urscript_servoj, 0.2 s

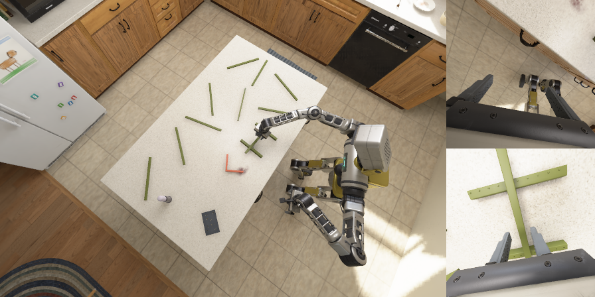R joints 95 10 -115 44 111 -77 145, 598 -125 75, 0 0 -100, -91 42 0, 40. L joints -25 120 37 115 118 -86 41, 362 302 244, 0 0 -100, 0 -100 0, 110. Torso joints 334. Base. Camera 765 445 1364, 5 -30 -95, -96 -28 4
servoj([1.6507, 0.1693, -2.0082, 0.7657, 1.9417, -1.3373, 2.5391]) # right
rq_move(162) # right
servoj([-0.4390, 2.0920, 0.6495, 2.0158, 2.0566, -1.5027, 0.7078]) # left
rq_move(0) # left
set_torso([0.334])
set_base([0.000, 0.000, 0.0000])

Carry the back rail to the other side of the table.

servoj([1.6299, 0.1612, -2.0641, 0.7641, 1.9773, -1.2805, 2.5353]) # right
servoj([-0.4352, 2.0940, 0.6524, 2.0122, 2.0617, -1.5085, 0.7065]) # left
set_torso([0.331])
set_base([0.000, 0.000, -0.0003])
